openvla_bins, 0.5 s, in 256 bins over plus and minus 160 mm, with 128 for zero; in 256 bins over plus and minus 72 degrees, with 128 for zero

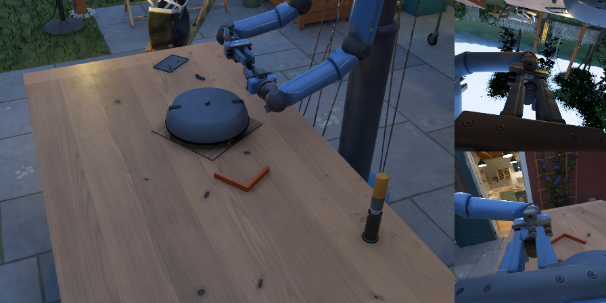R 73 -322 1881, 36 55 -75, -93 21 -29, 22. L 80 -286 1886, -36 -55 75, -93 22 -29, 21. Base. Camera 1855, -1 -81 -59

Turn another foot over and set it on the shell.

128 128 128 128 128 128 108 128 128 128 128 128 128 29 128 128 128
